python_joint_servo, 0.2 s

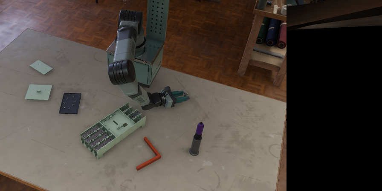R joints -15 87 21 120 75 50 -18, 57 309 37, -69 69 -19, -71 -71 0, 34. Camera 1345 531 1347, -66 -23 -72, -37 93 4
arm.servo_j([-0.265, 1.517, 0.369, 2.091, 1.310, 0.869, -0.314])
arm.gripper.move(0.034)

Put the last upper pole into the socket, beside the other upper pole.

arm.gripper.move(0.002)
